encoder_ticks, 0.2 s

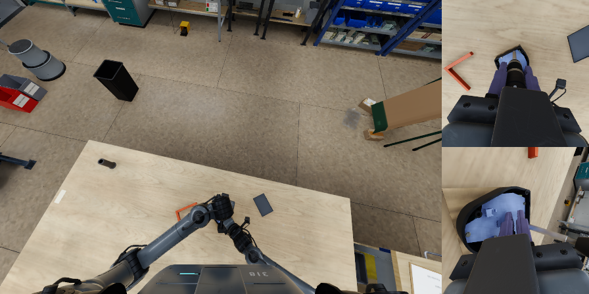R joints -27 22 -54 92 19 -11 -84, 168 -1 51, 54 47 -70, 59 38 71, 9. L joints -7 13 -53 116 -18 -96 57, 225 -12 196, 10 -3 -99, -27 -96 0, 31. Torso joints 622. Base. Head 0 69. Camera 216 0 970, 36 0 -93, 0 -100 0
1738,2298,1429,3095,2259,1919,1088,9,1964,2199,1442,3362,1842,958,2695,31,622,0,0,2048,2048,2830

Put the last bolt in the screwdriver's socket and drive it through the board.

1739,2297,1429,3093,2257,1918,1089,10,1967,2203,1439,3356,1843,966,2699,0,622,0,0,2048,2049,2830
